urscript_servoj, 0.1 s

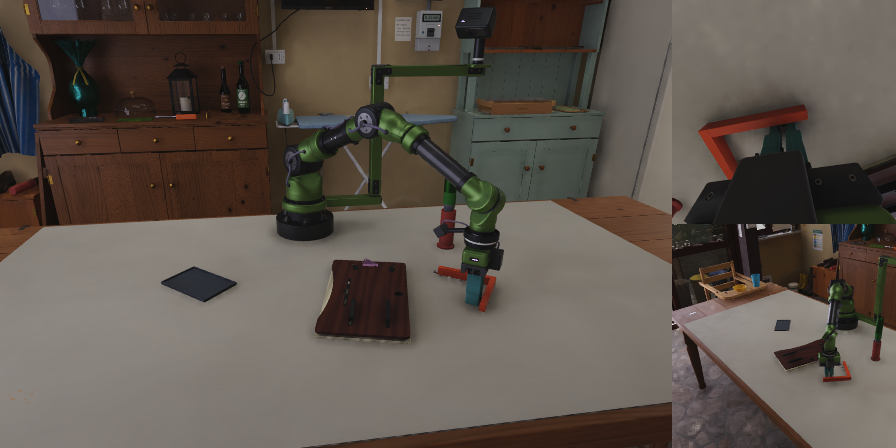R joints -32 59 6 60 -26 72 -35, 465 321 12, 1 0 -100, 80 -60 1, 10. Camera 1257 -93 507, -92 14 -36, 15 99 0
servoj([-0.5553, 1.0223, 0.0993, 1.0487, -0.4510, 1.2651, -0.6195])
rq_move(227)

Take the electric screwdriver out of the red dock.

servoj([-0.5554, 1.0172, 0.0990, 1.0481, -0.4525, 1.2719, -0.6223])
